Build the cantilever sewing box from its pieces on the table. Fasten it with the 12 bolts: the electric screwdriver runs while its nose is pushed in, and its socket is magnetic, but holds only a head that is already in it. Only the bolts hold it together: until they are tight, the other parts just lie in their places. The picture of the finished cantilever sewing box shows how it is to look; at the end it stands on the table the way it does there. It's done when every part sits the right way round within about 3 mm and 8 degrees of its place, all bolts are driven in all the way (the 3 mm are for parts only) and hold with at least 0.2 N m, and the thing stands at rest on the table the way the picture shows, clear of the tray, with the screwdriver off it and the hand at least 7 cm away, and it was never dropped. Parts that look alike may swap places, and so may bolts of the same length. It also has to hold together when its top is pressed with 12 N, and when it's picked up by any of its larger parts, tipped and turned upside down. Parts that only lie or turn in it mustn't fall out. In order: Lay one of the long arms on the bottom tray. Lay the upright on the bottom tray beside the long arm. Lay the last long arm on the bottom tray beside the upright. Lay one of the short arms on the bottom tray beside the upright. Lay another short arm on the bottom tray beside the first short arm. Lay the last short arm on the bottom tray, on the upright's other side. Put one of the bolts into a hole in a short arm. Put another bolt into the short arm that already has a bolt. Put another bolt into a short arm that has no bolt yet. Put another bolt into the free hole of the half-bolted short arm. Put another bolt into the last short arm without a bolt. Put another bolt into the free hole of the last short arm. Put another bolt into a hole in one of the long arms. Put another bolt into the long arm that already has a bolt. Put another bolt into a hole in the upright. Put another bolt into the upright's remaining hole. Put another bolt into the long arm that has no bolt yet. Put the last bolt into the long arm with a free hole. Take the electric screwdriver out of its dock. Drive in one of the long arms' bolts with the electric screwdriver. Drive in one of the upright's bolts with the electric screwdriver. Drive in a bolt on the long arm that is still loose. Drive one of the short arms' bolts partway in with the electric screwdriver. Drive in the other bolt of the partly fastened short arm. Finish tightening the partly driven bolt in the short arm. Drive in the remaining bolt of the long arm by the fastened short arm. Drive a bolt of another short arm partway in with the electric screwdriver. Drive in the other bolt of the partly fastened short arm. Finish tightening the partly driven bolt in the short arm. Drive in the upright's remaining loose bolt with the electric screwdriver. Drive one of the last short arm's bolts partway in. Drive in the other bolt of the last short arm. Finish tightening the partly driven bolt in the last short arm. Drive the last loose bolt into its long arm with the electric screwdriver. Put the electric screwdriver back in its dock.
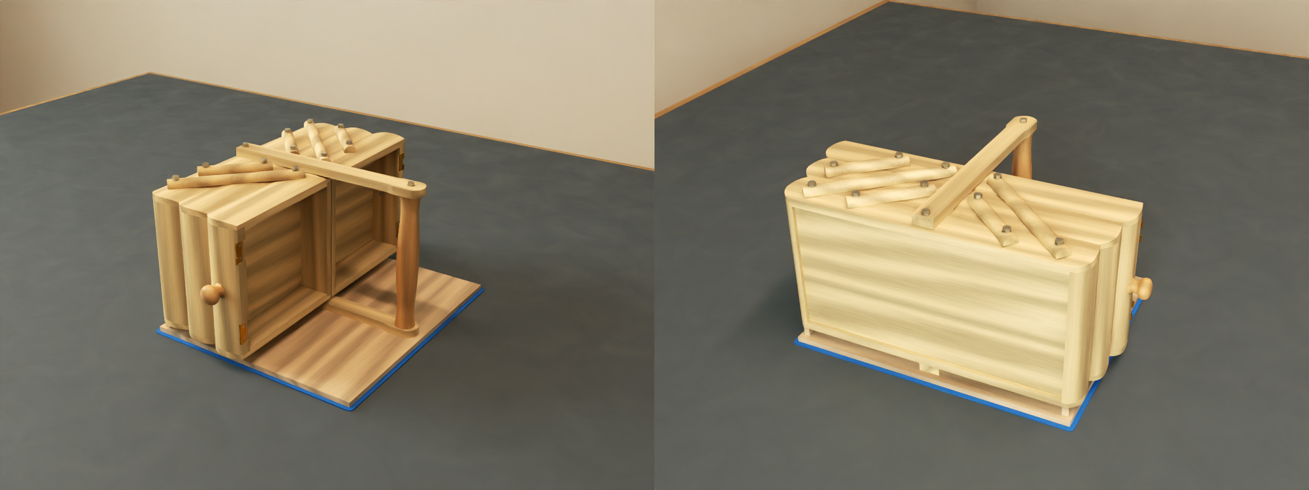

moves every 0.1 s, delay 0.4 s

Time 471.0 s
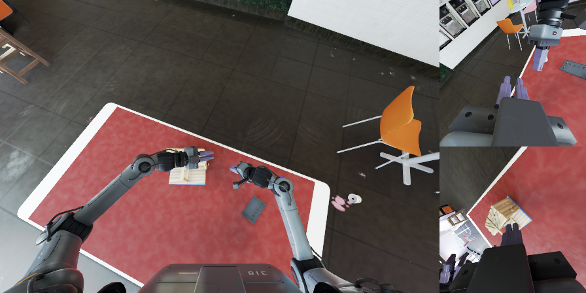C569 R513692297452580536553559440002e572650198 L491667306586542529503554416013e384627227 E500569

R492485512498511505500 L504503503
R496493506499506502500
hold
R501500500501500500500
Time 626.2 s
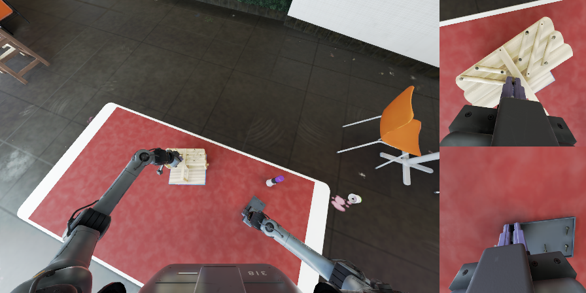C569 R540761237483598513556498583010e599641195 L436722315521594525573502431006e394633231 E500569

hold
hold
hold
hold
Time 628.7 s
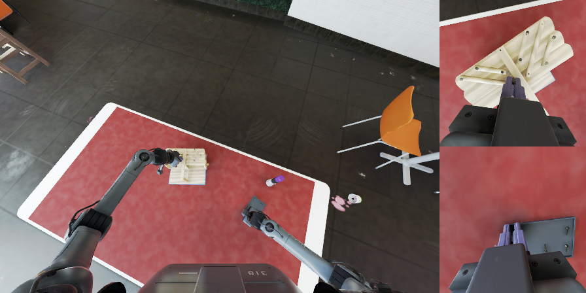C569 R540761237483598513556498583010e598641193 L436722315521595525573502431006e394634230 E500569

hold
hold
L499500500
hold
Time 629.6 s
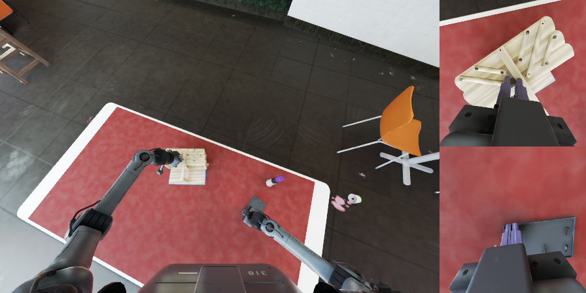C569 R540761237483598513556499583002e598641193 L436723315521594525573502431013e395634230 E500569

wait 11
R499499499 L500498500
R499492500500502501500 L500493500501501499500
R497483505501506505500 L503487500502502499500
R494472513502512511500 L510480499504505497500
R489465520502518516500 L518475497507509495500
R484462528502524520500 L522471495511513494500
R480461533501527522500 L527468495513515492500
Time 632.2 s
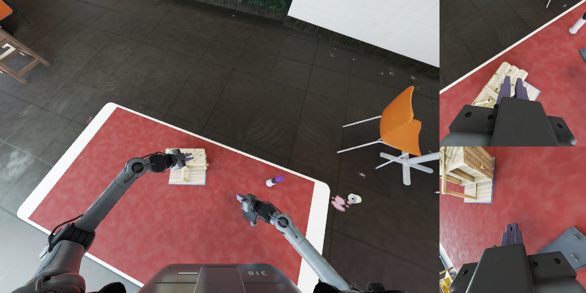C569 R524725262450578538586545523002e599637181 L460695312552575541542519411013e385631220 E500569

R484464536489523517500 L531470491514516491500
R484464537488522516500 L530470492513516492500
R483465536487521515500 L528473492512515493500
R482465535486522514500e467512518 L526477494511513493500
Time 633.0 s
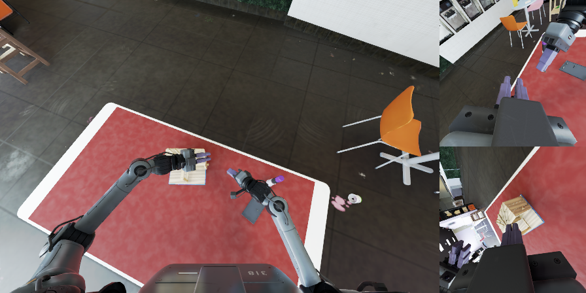C569 R509692294446565553543576451002e577645183 L487668304585542532507551414013e385630220 E500569

R493481517489512504500 L506504503
R496489509494507502500 L504503502
R498496503497503501500
L500500501
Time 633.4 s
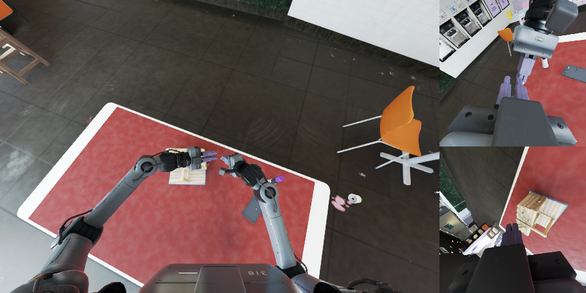C569 R502678308454572553513564424002e559649193 L495666305589536528502557418013e389632224 E500569

hold
hold
hold
hold
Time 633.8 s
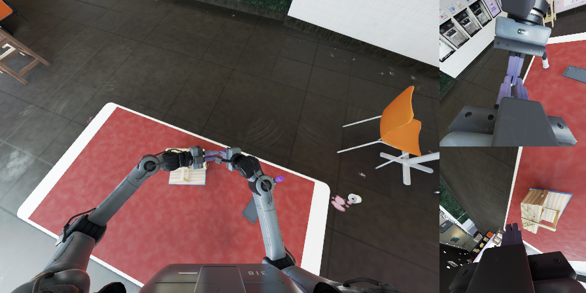C569 R500673312457575550504557418002e550649199 L496667306589536528502557418013e391633225 E500569

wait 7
L501501500
L502503502
L504506504
L506507505
L507507504
L505505503
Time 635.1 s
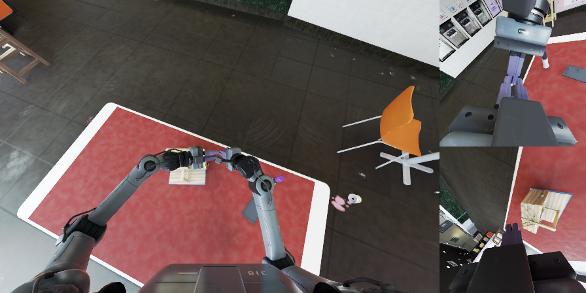C569 R500673312456575550504557418002e550649199 L496667306589536528502557418013e391633226 E500569

L503502502
R500500500
hold
L500500500
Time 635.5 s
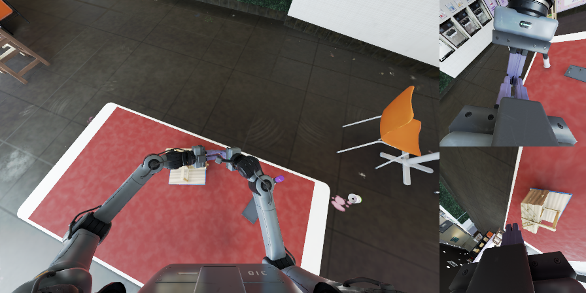C569 R500673312457575550504557418002e550649199 L499670308589536528502557418013e394635227 E500569

hold
hold
hold
hold
hold
hold
L500500500500500500487
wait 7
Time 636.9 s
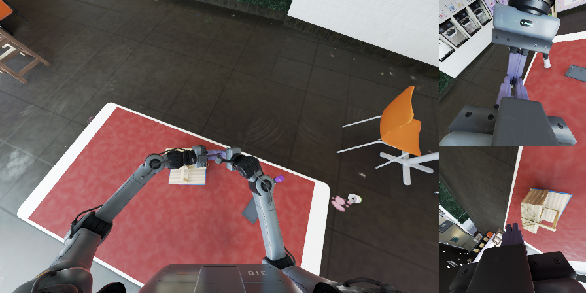C569 R500673312456575550504557418002e550649199 L499670309589536528503557418013e395635228 E500569

hold
hold
hold
hold
hold
R500500500500500500515
R500500500500500500508
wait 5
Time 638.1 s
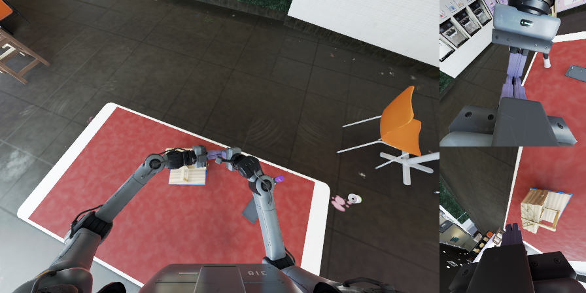C569 R500673312456575550504557418002e550649199 L499670309589536528503557418006e395635228 E500569

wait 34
R502502500 L499499499
R507506501501499499500 L496498498
R512511499504496498500 L492498498499499501500
R518516494509492496500 L488500500498498502500
R521522486513487493500 L484505502496497504500
R523528477516482490500 L480511505494496506500
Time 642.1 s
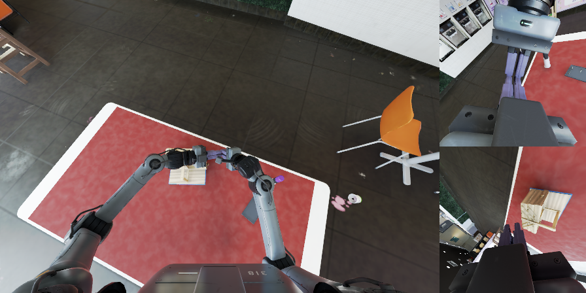C569 R501674312456575550504557418010e550649199 L499670309589536528503557418006e394635228 E500569

R522531470517479487500e550492471 L477515510492495508500
R521532468516479485500 L474519514491494509500
R522532469514480484500 L474521516490493510500
R523533469512479483500 L473523515490493510500
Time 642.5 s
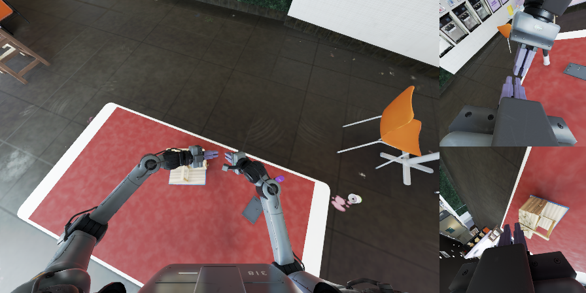C569 R508681309455571554517566427010e559650194 L494671309587540529503554416006e391633226 E500569

R525533469510478481500 L474522514490493510500
R524533470509478480500 L474521513490493510500
R525533470508478479500 L473521514490493510500
R525532468507477479500 L473522515490493510500
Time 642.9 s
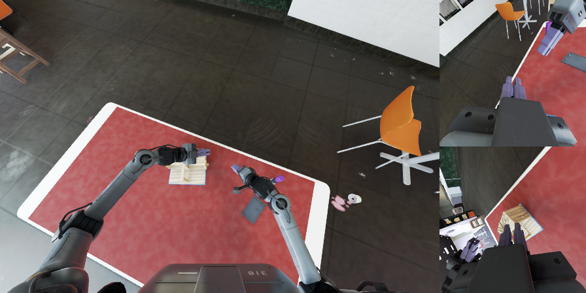C569 R517695295452568556551573455010e579645183 L483679314578555530505543410006e389631230 E500569

R526533467505476479500 L474521515490493510500
R526532466504475479500 L475521514490493510500
R525531466503474479500 L474522514490493510500
R524531467502473479500 L474522514490493510500
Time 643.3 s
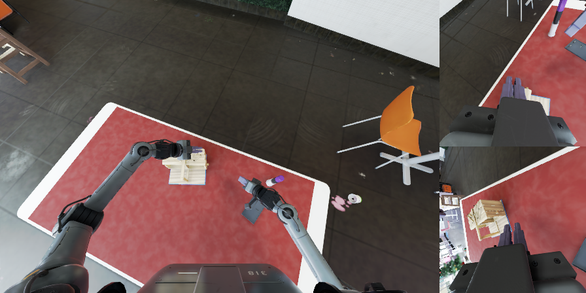C569 R528710282455573551581558488010e593639180 L471688320566570528510529405006e390628236 E500569

R524532468500472480500 L473522514491494510500
R524533468498471481500 L474523513491494510500
R524533468496472482500 L477522511491494509500
R524532469494473484500 L481520510492495508500
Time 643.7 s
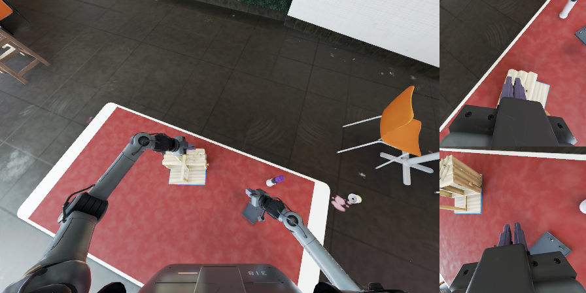C569 R540724266462583541592529526010e605633180 L459698326552582522517516403006e393626244 E500569

R520530474494477487500 L485517508494496507500
R513526482496484491500 L490513505497497504500
R505520489497491495500 L494510502499498502500
R500513495 L498507500
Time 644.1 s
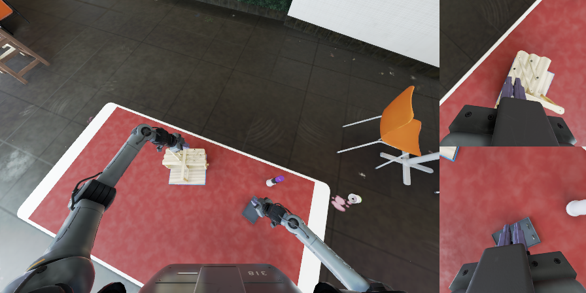C569 R552739252474593526577504563010e612631186 L448708331539591514524505403006e399623254 E500569

R499507499 L501503501
hold
hold
hold
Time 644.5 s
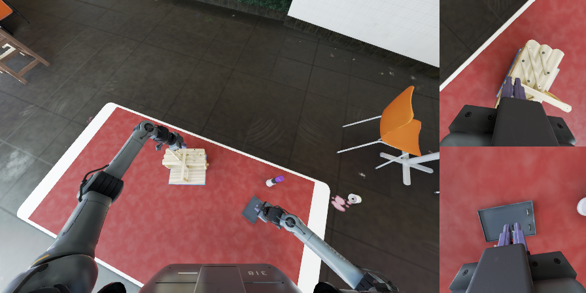C569 R559750244482597514558499581010e611633191 L443715333532594510529500404006e404622260 E500569

hold
hold
hold
hold
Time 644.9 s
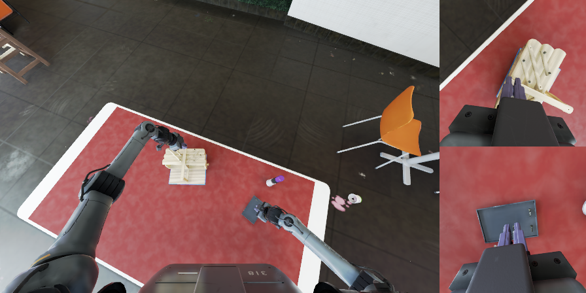C569 R558752244483598514558499581010e610633192 L443715333532594510529501404006e405622260 E500569

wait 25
R500502500 L500501500
R500505500 L500502499
R499506500 L500503499
R500506500500501499500 L499503499
R500506500 L500502499
R500506500 L500502500
R501506501 L500503500
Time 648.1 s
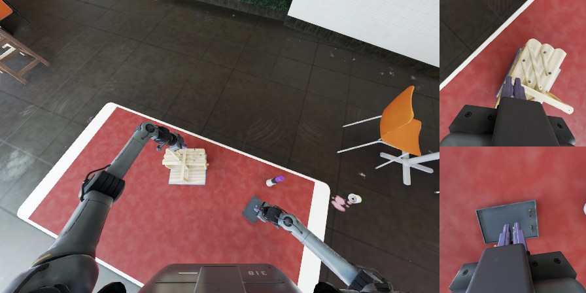C569 R558754244483597514558499581010e610634192 L443716333532594510529501404006e405622260 E500569

R500505501 L500503500
R500505500 L500503499
R500506499 L500503499
R500505499 L501503500
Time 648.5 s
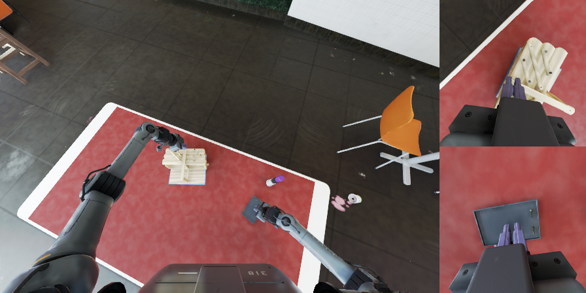C569 R558756244484598514559498581010e608635192 L443717333532594510529501404006e405622260 E500569

R500503499
hold
hold
hold
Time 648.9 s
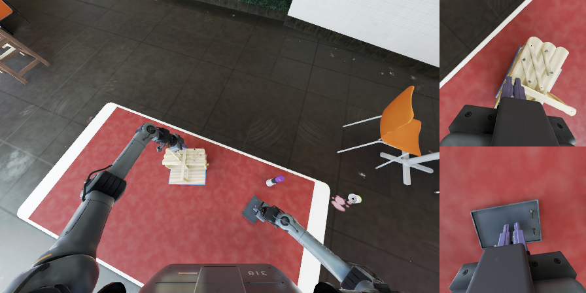C569 R558759244483598514559498581010e606636193 L443718333532594510529501404006e406623260 E500569

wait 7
L499503501
L499505501
L500504500
hold
hold
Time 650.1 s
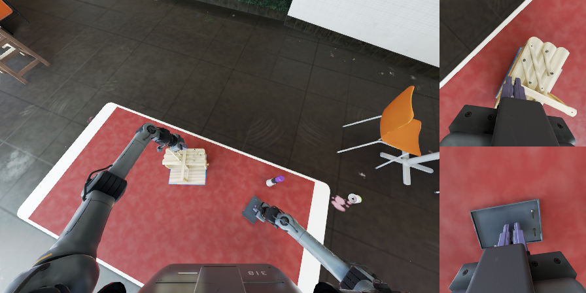C569 R558759244484598514559498581010e606637193 L443719333532594510529501404006e406623260 E500569

hold
hold
hold
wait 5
R500501500 L500501500
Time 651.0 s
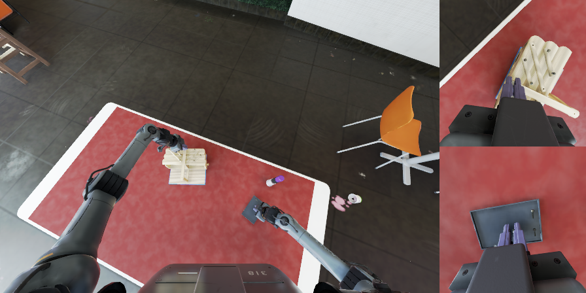C569 R558759244484598514559498581010e606637193 L443720333532594510529501404006e407623260 E500569

R500502500
R500502500 L500502500
L500502500
R500501500 L500502500
R500502500 L500502500
R500502500
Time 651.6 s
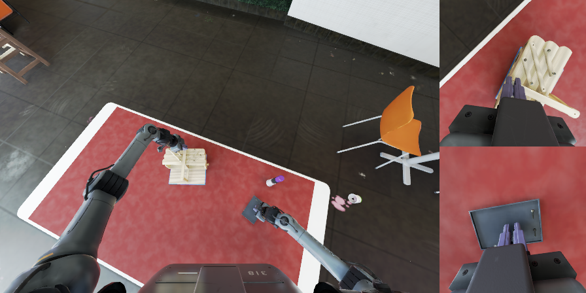C569 R558760244484598514559498581010e606637193 L443720333532594510529501404006e407623261 E500569

R500502500 L500501500
L500502500
L501502500
R500501500 L501502500
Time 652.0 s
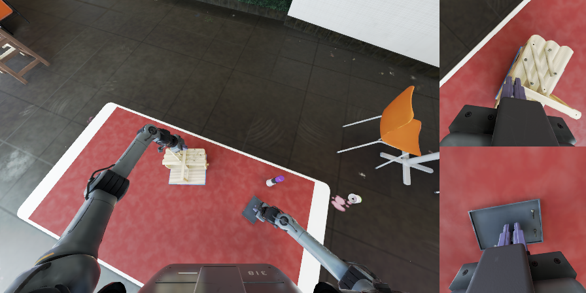C569 R558760243484598514559498581010e605637194 L443721333532594510529501404006e408623261 E500569

L500503500
hold
L500503499
R500502500
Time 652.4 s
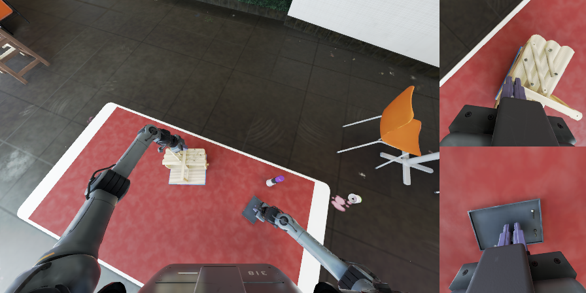C569 R558761243484598514559498581010e605637194 L443722333532594510529501404006e409623261 E500569

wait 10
R500502500500501500497 L500503499500500500514
L500503499500500500507
R500502500500500500497
R500502500500500500497
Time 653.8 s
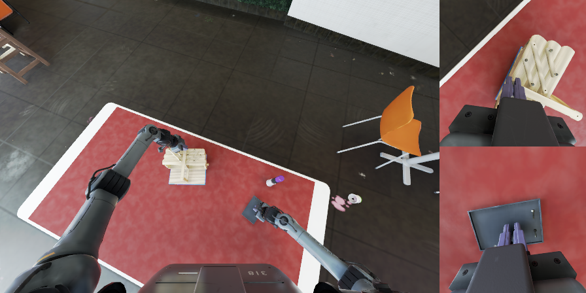C569 R558761243484598514559498581010e605637194 L443722333532594510529501404006e409623261 E500569

R500502500500500500497
hold
hold
hold
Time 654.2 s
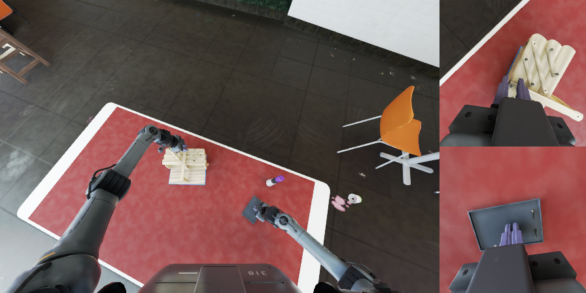C569 R558761243484598514559499580003e605637194 L443723333532594510529501404020e409623261 E500569

hold
hold
hold
hold
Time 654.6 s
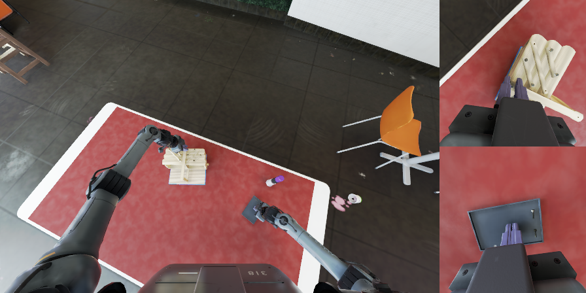C569 R558761243484598514559499580002e605637194 L443723333532594510529501404013e409623261 E500569

hold
hold
hold
hold
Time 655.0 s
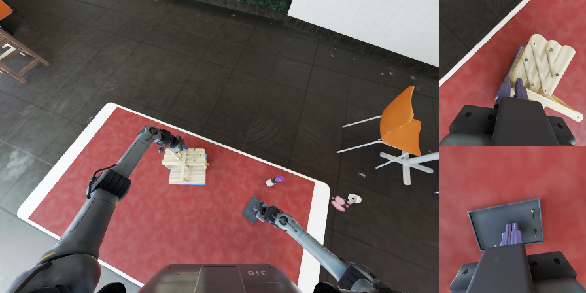C569 R558761243484598514559499580002e605637194 L443723333532594510529501404013e409623261 E500569

hold
hold
hold
hold
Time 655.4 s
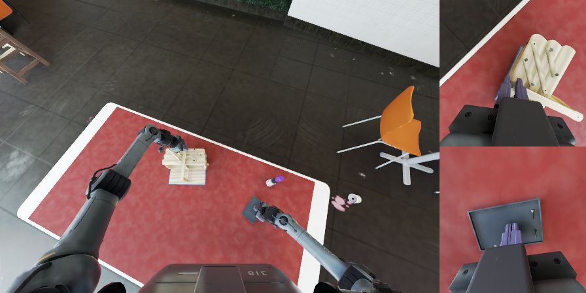C569 R558761243484598514559499580002e605637194 L443723333532594510529501404013e409623261 E500569

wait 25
R500501500
R500495501501501502500 L500496500
R499487503502503504500 L501491499
R497475510504509508500 L505485497502502498500
R495466520505515513500 L510480494504504495500
R491465530506520518500 L516475491507505493500
R489467539507524522500 L521470489509506491500
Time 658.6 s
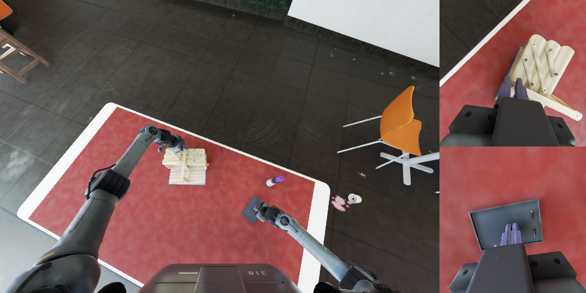C569 R558759244482597515561499580002e606637193 L443721333532594510529501404013e409623261 E500569

R487468542505526523500 L524469486509507490500
R486467543502525522500 L527470485510507490500
R484467543500524522500 L528470485511507489500
R482468541499523522500 L526471483510507489500
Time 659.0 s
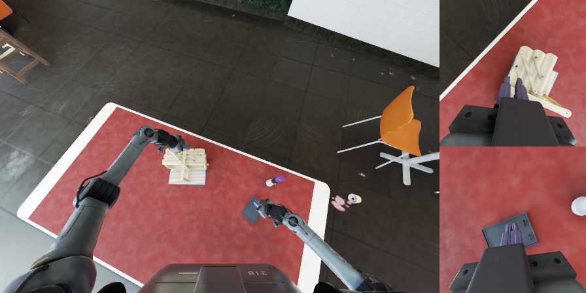C569 R555745254467590528578509562002e610632188 L449712330540590516523507403013e401624254 E500569

R480470538497522522500 L525472483510508489500
R479470537495521522500 L526473484511508489500e493506478
R479468535494520521500 L527474484511507489500
R479467533492519520500 L527475484510507490500
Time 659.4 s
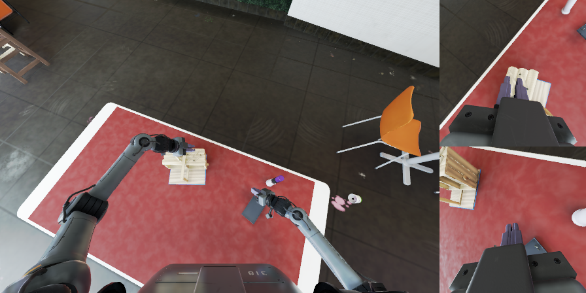C569 R547731273453576545588537530002e607634185 L460698324555580524515519403013e392627243 E500569

R476467531491518520500 L526474484510507490500
R473467532490518519500 L526472484510507489500
R471467529489517518500 L526472482510508489500
R471466527488517516500 L525471483510508490500
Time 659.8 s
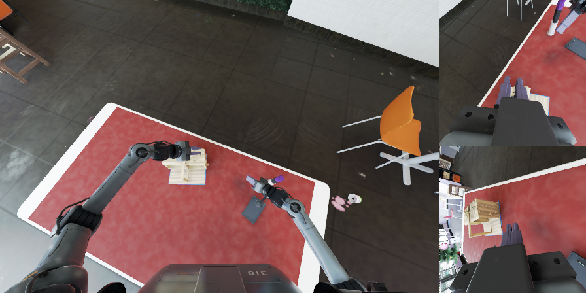C569 R538716289446564555576565499002e598639186 L472686317569566529508533406013e389629233 E500569

R470466523486517515500 L523473485510506491500
R469466518485517514500 L521478487508505492500
R468466513483517512500 L518485492506504493500
R467466510482517509500 L515493496504503495500
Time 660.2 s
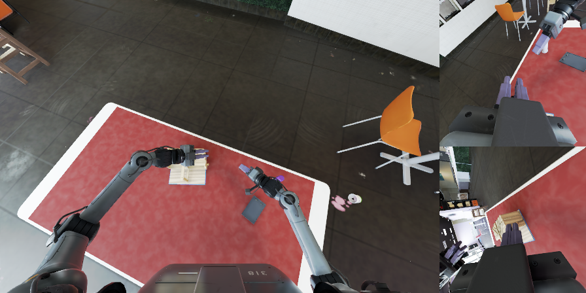C569 R525701302445558560551580469002e586645189 L484674310581550530503547412013e387630227 E500569

R469467508481517507500 L511500501502502498500
R474470505481516505500 L508504503
R482477504485511503500 L506504504
R488486501490507501500 L504504502
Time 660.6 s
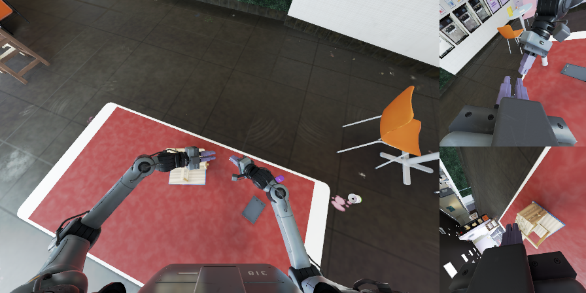C569 R511686309449563559523576440002e571649192 L493665305588538529503556417013e388632224 E500569

R495494500495503500500 L502502501
R499498500498501500500 L501501500
hold
hold
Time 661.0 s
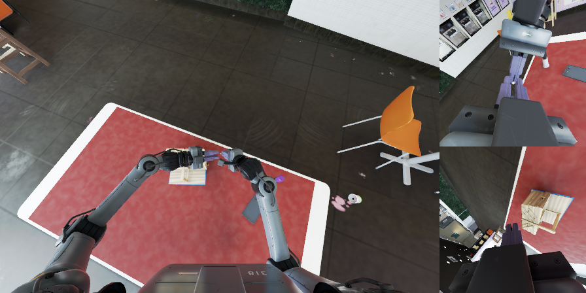C569 R501674312456573552505559420002e553650198 L496667306589537528502557418013e391634225 E500569

hold
R500500500
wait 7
L501501501
L503503502
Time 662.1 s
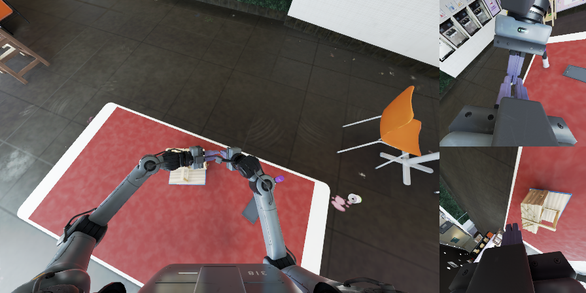C569 R501673312457575550503557418002e551650200 L496667307589537528502557418013e392634225 E500569

L505505503
L507507504
L508506504
L506504503
L503502501
L500501501
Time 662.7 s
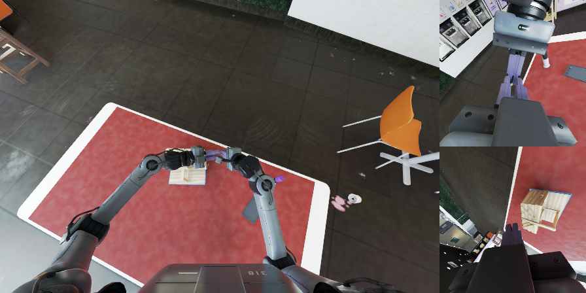C569 R501673312457575550503557418002e551650200 L498669308589537528502557418013e393634226 E500569

hold
hold
hold
hold
